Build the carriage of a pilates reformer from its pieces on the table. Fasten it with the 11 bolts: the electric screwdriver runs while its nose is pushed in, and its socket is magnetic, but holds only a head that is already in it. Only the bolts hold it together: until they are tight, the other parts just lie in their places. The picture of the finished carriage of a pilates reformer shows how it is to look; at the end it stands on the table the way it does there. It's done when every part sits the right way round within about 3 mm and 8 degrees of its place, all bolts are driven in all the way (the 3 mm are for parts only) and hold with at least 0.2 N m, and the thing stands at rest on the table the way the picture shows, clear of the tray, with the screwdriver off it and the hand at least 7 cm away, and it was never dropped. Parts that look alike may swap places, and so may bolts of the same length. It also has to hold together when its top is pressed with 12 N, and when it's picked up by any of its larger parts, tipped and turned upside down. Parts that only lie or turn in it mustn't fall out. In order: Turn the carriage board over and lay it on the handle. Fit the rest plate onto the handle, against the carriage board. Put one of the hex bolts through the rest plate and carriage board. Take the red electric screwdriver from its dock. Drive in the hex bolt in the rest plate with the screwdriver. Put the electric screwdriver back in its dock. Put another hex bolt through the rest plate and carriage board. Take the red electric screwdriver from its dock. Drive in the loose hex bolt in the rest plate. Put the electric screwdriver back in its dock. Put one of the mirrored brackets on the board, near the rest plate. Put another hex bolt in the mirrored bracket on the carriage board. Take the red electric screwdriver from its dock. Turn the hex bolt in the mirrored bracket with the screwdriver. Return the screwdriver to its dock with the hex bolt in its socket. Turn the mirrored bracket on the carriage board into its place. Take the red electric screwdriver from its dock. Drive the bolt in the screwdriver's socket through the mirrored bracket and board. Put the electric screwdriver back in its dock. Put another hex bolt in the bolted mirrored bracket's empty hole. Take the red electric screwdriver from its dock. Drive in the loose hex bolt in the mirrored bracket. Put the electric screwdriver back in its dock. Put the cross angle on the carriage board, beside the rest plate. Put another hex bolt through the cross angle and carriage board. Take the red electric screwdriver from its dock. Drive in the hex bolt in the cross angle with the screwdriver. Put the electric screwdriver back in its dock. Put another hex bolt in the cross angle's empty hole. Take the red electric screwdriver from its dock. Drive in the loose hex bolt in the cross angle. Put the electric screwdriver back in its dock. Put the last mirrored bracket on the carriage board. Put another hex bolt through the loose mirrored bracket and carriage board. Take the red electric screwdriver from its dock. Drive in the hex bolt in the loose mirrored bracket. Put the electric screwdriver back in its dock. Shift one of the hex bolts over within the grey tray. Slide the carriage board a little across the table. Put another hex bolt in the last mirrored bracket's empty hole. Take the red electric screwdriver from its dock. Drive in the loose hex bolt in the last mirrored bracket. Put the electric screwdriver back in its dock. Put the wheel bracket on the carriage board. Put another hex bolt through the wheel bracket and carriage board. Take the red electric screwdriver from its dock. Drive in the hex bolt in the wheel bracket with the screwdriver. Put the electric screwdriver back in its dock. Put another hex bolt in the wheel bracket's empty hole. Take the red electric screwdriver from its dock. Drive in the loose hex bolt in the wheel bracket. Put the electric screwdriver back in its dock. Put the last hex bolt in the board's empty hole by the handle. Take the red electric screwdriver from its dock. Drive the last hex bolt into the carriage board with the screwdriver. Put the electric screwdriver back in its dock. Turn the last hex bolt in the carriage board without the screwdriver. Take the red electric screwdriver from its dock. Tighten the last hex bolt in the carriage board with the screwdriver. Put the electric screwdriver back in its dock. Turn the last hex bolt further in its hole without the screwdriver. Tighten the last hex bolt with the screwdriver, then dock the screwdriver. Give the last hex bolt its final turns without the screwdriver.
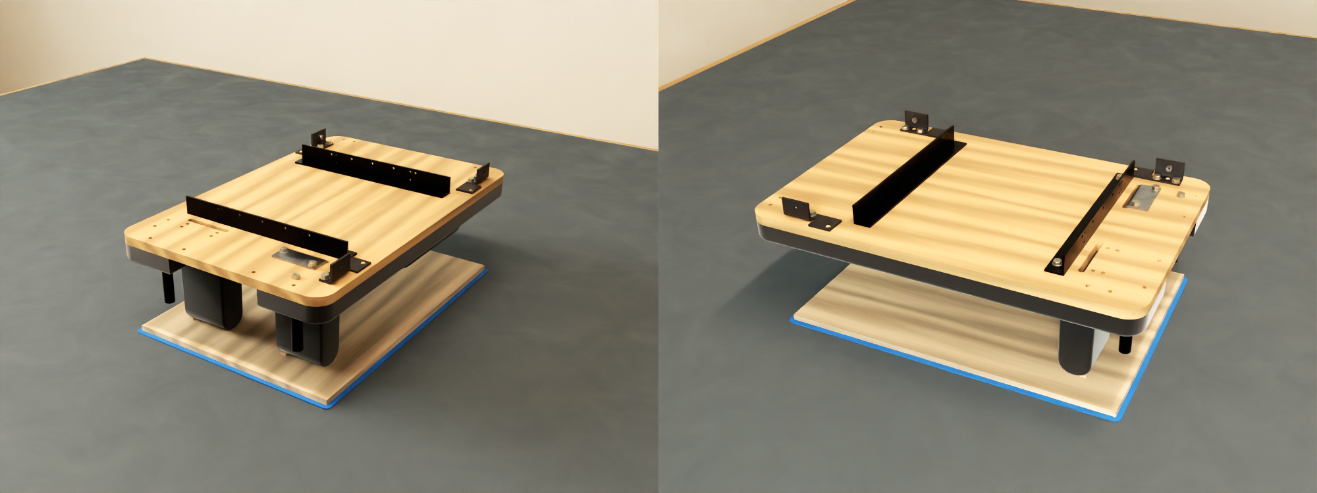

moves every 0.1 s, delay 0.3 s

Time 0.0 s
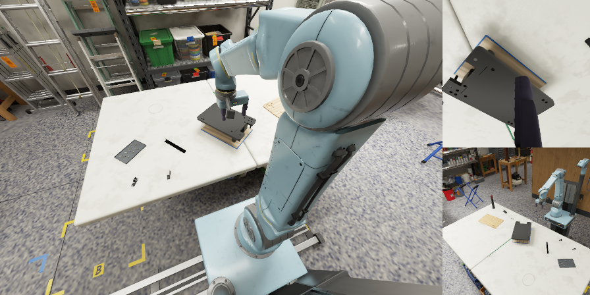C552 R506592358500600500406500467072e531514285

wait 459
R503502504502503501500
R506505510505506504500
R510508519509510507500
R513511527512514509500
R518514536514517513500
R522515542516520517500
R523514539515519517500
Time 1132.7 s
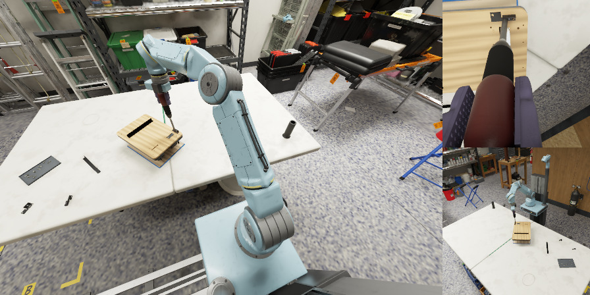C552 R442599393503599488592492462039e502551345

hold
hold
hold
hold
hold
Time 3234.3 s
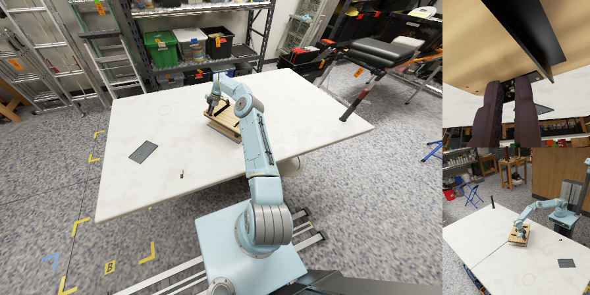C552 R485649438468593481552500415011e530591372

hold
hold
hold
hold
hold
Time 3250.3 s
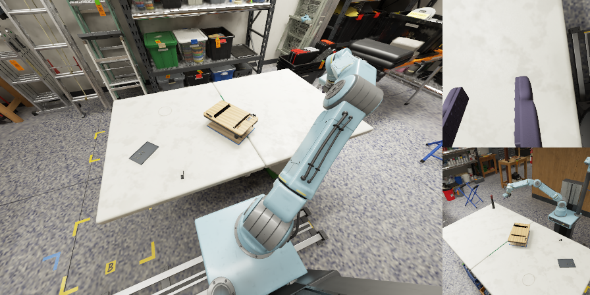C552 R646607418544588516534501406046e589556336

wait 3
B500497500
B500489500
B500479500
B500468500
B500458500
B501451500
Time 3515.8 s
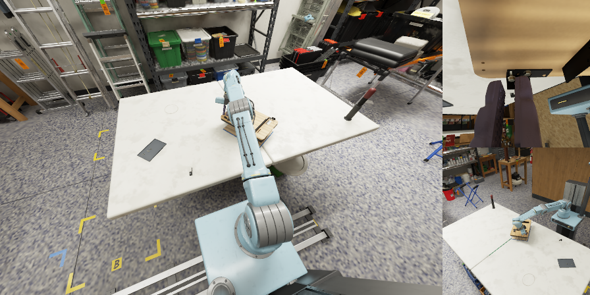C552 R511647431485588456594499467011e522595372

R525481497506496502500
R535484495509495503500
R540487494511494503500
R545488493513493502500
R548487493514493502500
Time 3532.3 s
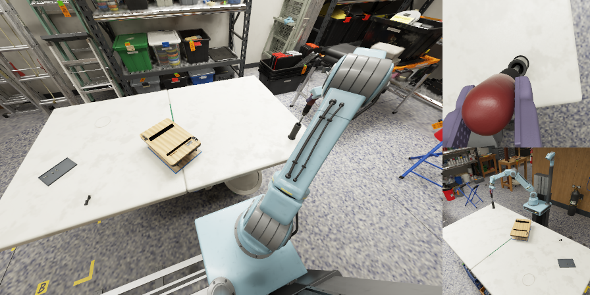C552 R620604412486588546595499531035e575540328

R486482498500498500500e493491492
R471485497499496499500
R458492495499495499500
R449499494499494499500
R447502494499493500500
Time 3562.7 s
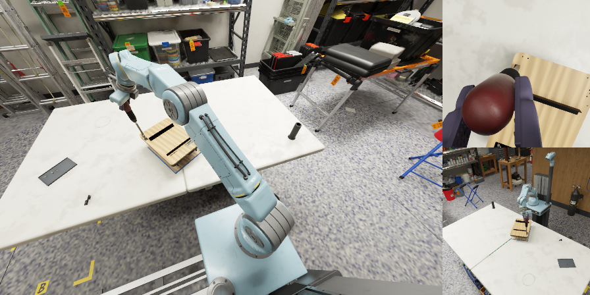C552 R393601396454588512522499597035e478559336

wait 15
R500501500
R500503500
Re502504502
hold
hold
R500499499
hold
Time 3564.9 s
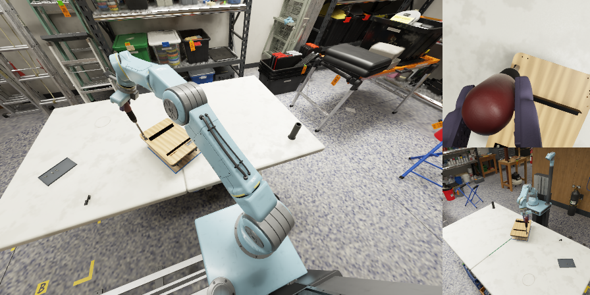C552 R393601396454588512522499597035e478559336

hold
hold
hold
hold
hold
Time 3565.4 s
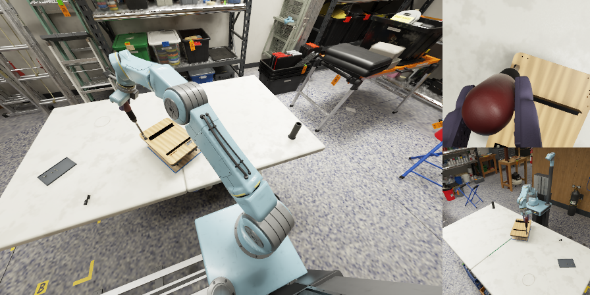C552 R393601396454588512522499597035e478559336

hold
hold
hold
hold
hold
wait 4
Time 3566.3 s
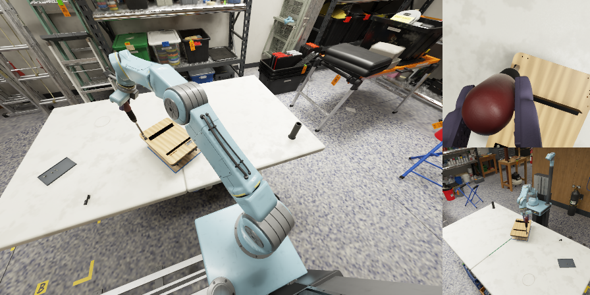C552 R393601396454588512522499597035e478559336

hold
hold
R501500500
hold
hold
hold
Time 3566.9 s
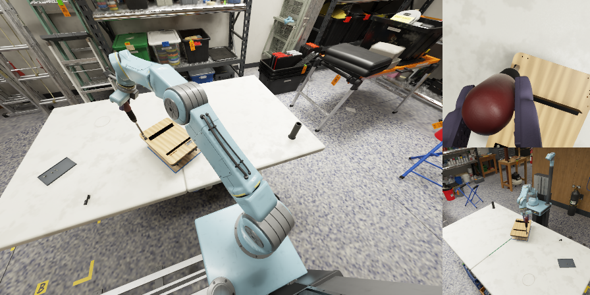C552 R393601396454588512522499597035e478559336

hold
hold
hold
hold
hold
hold
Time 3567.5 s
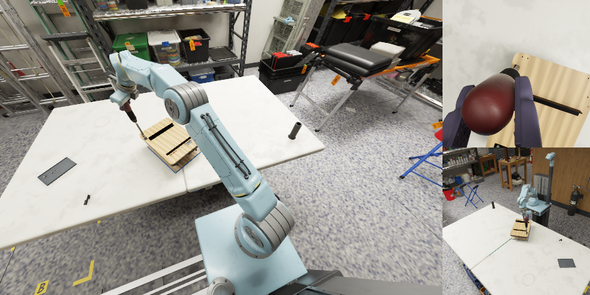C552 R393601396454588511522499597035e478559336

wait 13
R500500499
hold
hold
hold
hold
hold
hold
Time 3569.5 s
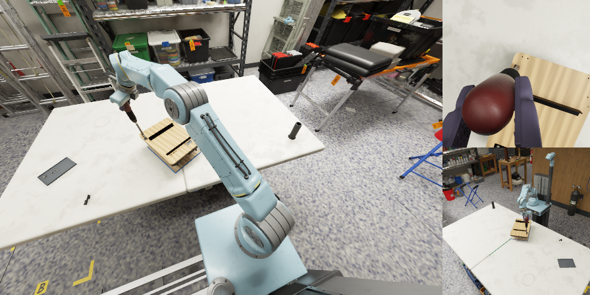C552 R393601396454588512522499597035e478559336

hold
hold
hold
hold
hold
hold
hold
hold
hold
hold
hold
hold
hold
hold
hold
R500500500
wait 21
R501501500
R500502500
R500503500
hold
R500504500
R500505500
R500505501
R500505501
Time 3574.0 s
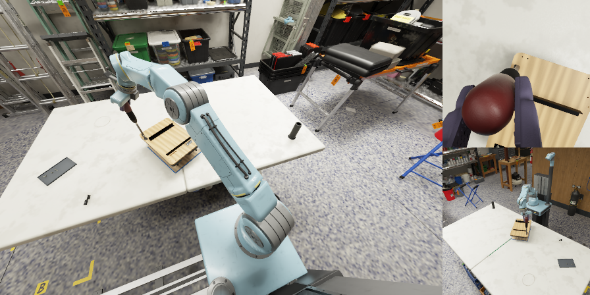C552 R393602396454588512522499597035e478559337

R500506501
hold
R500505500
hold
hold
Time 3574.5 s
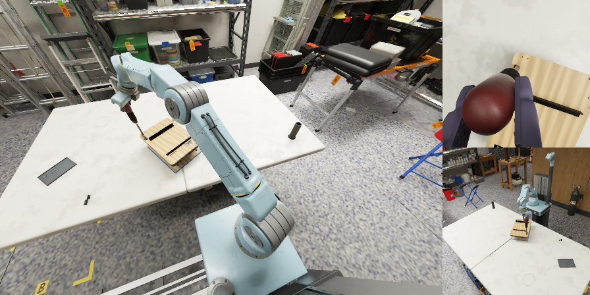C552 R393603396453588511522499597035e478559337

hold
R499505500
hold
hold
R500504500
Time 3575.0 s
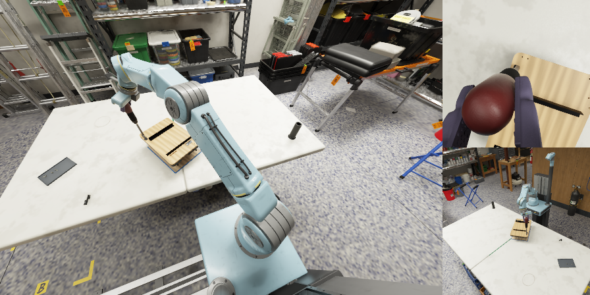C552 R393603396453588512522499597035e478559337

hold
R500505500
R500505500
hold
R500505500
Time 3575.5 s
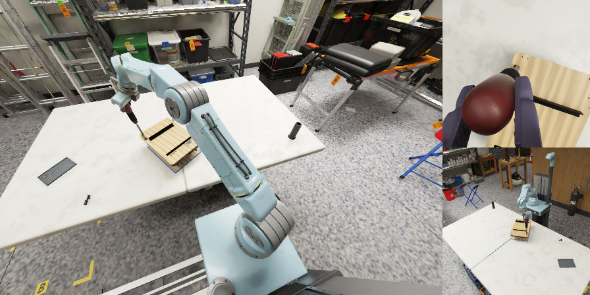C552 R393603396453588512522499597035e478559337

hold
hold
hold
hold
hold
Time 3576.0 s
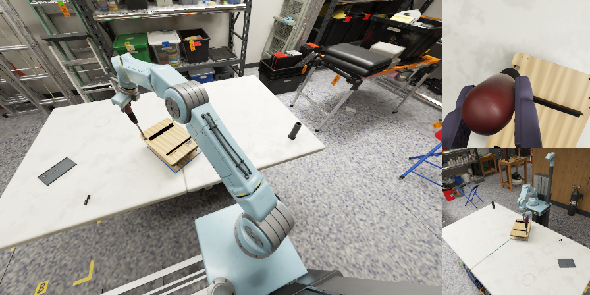C552 R393603396453588512522499597035e479558337

R499505500
R500505500
hold
hold
R499505501
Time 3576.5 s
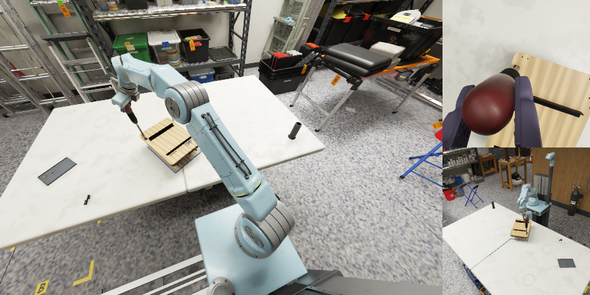C552 R393603396453588512522499597035e478559337

hold
hold
R500505500
hold
hold
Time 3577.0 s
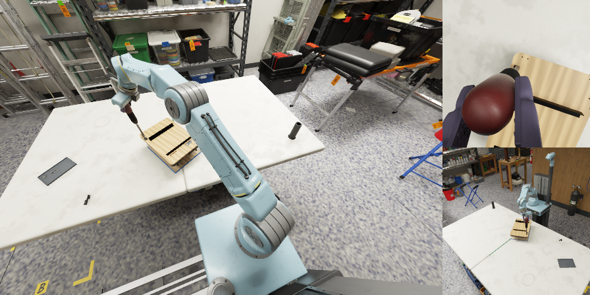C552 R393603396453588512522499597035e478559337

hold
hold
hold
hold
hold
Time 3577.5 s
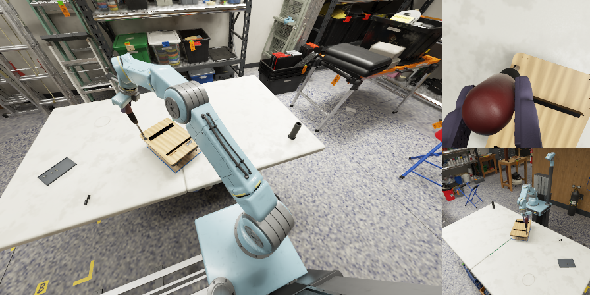C552 R393604396453588512522499597035e478559337

hold
hold
hold
hold
hold
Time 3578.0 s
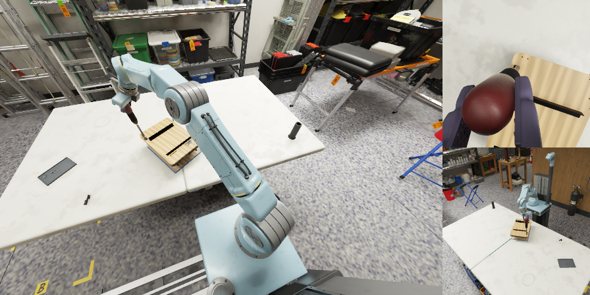C552 R393604396453588512522499597035e478559337

hold
hold
R500504500500500499500
hold
hold
